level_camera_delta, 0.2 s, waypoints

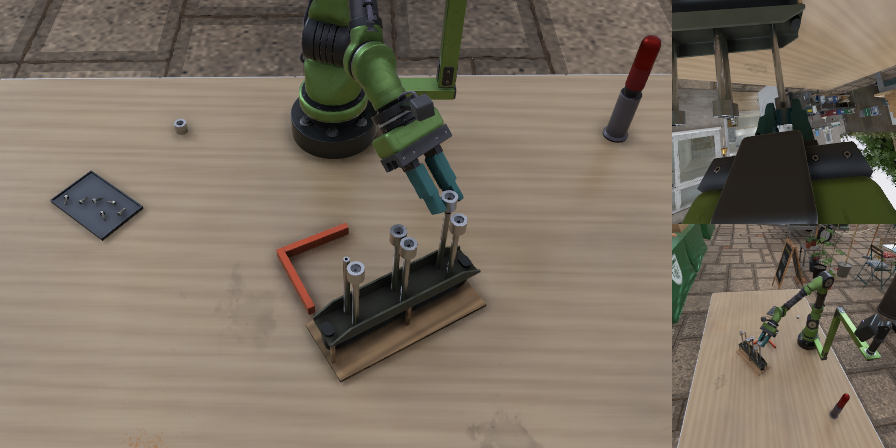R 140 742 647, 48 64 -60, 78 0 63, 23. Camera 956, -1 78 63, 100 2 0

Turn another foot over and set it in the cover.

R500508500500500500490
